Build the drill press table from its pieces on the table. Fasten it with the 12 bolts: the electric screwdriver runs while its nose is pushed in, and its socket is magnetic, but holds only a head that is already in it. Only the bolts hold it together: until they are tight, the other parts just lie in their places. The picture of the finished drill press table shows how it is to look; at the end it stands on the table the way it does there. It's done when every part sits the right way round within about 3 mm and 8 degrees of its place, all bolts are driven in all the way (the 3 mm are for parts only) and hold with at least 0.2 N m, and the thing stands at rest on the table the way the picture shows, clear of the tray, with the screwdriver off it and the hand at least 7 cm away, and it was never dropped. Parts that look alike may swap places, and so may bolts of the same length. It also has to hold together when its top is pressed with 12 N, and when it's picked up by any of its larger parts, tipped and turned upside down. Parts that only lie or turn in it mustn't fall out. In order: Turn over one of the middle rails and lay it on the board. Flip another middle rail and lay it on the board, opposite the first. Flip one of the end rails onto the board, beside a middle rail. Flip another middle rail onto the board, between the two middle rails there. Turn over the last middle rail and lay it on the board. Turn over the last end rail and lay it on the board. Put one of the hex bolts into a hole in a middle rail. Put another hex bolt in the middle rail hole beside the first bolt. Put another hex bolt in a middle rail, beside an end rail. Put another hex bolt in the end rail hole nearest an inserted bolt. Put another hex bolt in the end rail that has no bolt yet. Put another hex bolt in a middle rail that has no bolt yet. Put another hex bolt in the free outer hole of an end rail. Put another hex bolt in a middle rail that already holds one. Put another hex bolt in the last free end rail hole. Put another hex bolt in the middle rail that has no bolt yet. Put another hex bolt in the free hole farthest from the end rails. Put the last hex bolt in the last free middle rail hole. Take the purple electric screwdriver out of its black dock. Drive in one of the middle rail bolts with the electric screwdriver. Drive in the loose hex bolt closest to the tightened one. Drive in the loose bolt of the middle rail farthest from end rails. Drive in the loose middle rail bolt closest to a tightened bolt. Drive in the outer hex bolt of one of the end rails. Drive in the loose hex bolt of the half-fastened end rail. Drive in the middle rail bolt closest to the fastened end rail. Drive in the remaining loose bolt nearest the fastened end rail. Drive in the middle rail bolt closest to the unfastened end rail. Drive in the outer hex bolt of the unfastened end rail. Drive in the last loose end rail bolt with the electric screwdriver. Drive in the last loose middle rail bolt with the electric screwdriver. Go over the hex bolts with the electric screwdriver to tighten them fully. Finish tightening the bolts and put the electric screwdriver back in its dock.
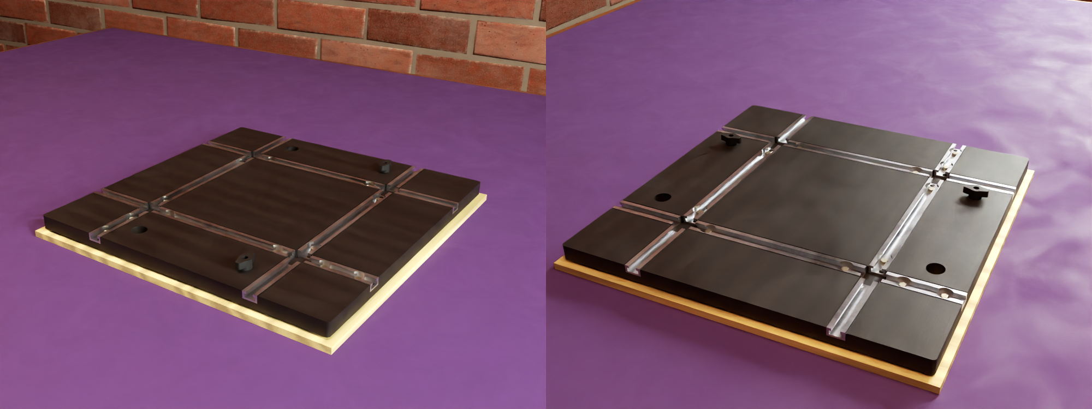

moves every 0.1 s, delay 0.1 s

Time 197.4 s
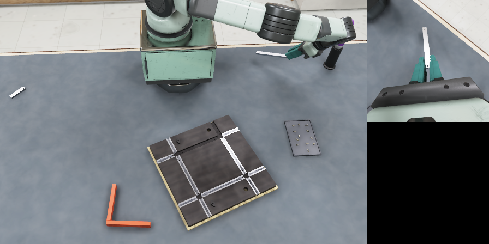C554 R600740510454583530555500584013e563657456

R503476496490500485500
R504477496490500485500
R505479496490500485500
R505481494490500485500
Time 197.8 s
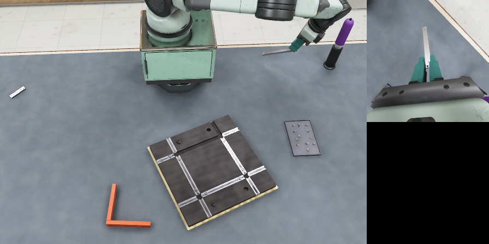C554 R602730509474595517555500584013e557638456

R505483494491500485500
R506486494491500485500e487470508
R506488494490500485500
R506490494490500486500
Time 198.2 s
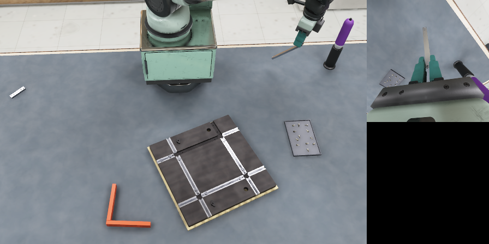C554 R604724506495600504555500584013e552627459

R506493494490500485500
R506495494490500485500
R505498495490500485500e495479522
R505500495489500485500
